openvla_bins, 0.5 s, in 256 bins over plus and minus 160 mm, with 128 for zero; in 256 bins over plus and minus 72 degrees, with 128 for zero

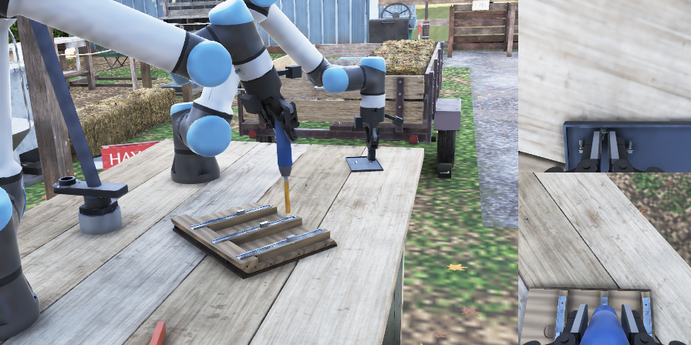R 55 -90 1238, 40 77 49, 57 21 -79, 32. L 357 -63 1820, 4 95 30, -1 30 -96, 6. Camera 524, -5 -95 -30

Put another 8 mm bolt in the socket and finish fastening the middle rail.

128 128 128 128 128 128 0 130 129 129 128 128 128 3
